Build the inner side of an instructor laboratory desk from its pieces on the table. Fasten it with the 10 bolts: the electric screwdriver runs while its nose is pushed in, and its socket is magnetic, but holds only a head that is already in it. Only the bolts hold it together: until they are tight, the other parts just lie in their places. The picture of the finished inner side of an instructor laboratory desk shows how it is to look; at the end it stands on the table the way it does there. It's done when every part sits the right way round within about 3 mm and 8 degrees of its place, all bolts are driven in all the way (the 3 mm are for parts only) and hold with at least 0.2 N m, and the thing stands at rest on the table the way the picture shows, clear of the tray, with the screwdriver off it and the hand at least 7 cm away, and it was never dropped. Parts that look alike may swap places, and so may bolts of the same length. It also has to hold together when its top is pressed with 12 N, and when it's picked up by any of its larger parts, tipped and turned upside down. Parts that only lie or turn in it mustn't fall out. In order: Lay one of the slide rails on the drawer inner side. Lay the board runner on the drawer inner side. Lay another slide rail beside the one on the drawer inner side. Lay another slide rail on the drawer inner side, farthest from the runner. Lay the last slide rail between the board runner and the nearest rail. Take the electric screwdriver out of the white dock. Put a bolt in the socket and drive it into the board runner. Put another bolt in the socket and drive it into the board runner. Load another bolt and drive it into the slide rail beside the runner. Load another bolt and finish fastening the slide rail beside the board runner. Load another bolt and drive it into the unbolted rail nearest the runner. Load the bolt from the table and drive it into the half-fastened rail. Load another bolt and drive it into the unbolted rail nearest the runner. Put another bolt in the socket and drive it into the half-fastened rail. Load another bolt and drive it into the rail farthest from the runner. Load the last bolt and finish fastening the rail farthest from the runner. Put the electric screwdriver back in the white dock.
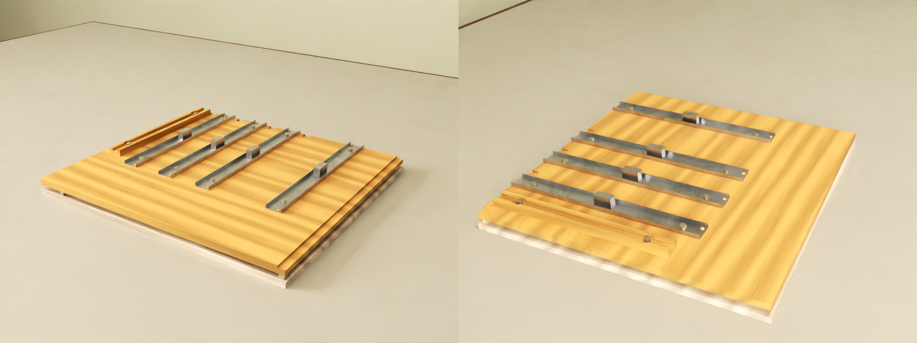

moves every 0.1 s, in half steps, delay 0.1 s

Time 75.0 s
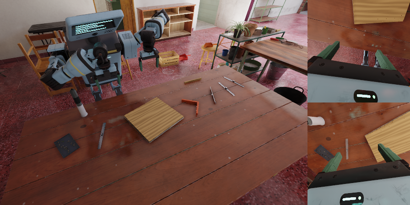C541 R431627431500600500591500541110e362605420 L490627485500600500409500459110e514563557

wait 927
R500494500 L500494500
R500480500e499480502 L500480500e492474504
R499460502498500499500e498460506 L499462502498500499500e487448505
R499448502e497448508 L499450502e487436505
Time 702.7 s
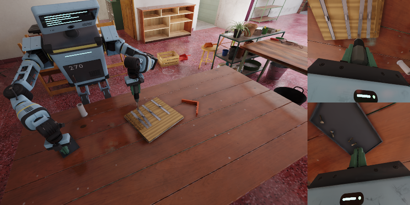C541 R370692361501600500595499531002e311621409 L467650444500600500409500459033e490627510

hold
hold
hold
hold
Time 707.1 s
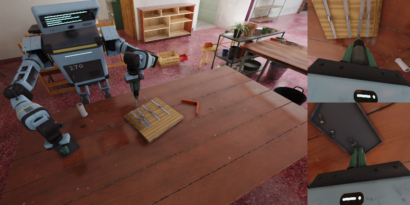C541 R370692361501600500595499531002e311621409 L467643444500600500409500459034e492620509

L500470500
hold
hold
L500498500
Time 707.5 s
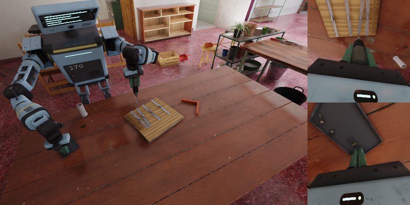C541 R370692361501600500595499531002e311621409 L467636444500600500409500459034e493614508

hold
Le503490502
hold
hold
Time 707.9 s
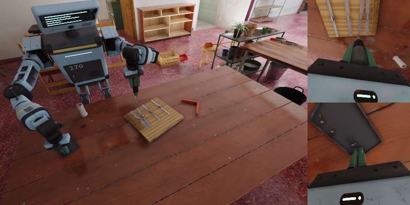C541 R370692361501600500595500531002e311621409 L467636444500600500409500459034e493614509

hold
hold
hold
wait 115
R500492500 L496496495499502504500
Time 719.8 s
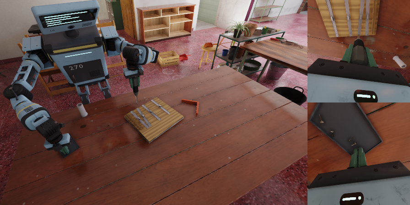C541 R370692361501600500595499531002e311622409 L467636444500600500409500459034e494613509

R500476503 L489492485498504510500e502486497
R504456505501504498500 L482490473496508519500e502474497
R508442513501510496500 L475484466493512527500e500472493
R523442526502522490500 L469482461491512533500e499474492
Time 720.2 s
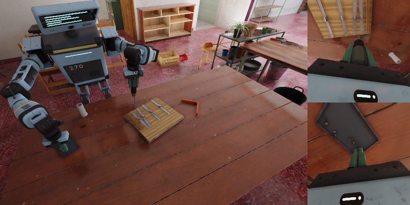C541 R370685362502600500596499528002e309619408 L464635440488599498408489463034e494611508

R538464546506538485500 L467486460491512533500
R550476557509548480500 L468484458490514532500
R550488562512552479500 L469484461490514532500
R551488560513554478500 L470480459487512532500
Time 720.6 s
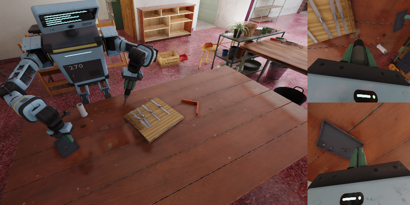C541 R379677372514599502599486499002e304617408 L457632431463593494411463474033e492609504

R554488559516552477500 L471482458487510532500e487510476
R555488558518552478500 L475484463489508529500
R554486559521550481500 L482486473492508521500
R554486559524550480500 L489490485494506513500
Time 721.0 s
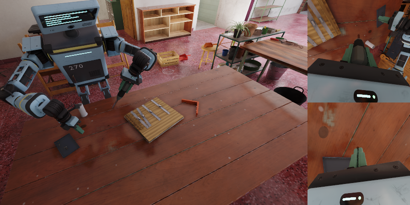C541 R391675385532595505587473458002e301622408 L451629422443581491420442485034e489612499

R554490559524550480500
R554490562527548480500
R554488559529546479500 L500498500
R552488558531546480500
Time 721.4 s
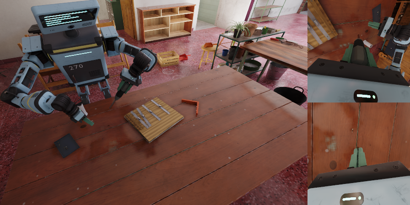C541 R403672399548587508560473425002e301627410 L450628421440579490422439487034e488612498

R552488558533546481500 L500498500500500503500
R550488557533542484500
R548488553533538484500
R539488545528530485500
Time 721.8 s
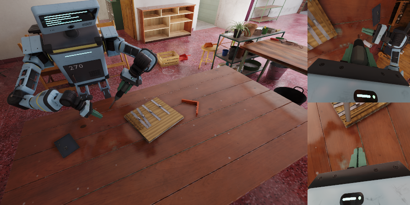C541 R415669411562578510529489405002e304634413 L450628421439579490422438487034e488613498

R525492530519520491500
R513496516511510495500
hold
hold
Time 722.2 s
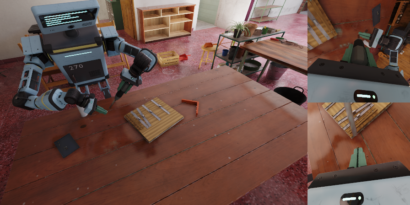C541 R420668417568572511516500401002e306639416 L450628421439579490422438487034e488613498

R500500500500500500500
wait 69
R500496500
R507488500
R514480500
R517478500
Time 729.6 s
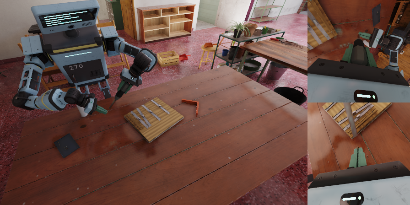C541 R420667417568572511516500401002e307639416 L450628421439579490422438487034e488613498

R517480500
R514482500
R510486502
R508486503
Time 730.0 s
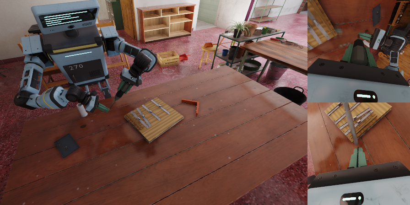C541 R424663417568572511516500401002e311637415 L450628421439579490422438487034e488613498

R506488502
R507490500
R509488501
R509486501
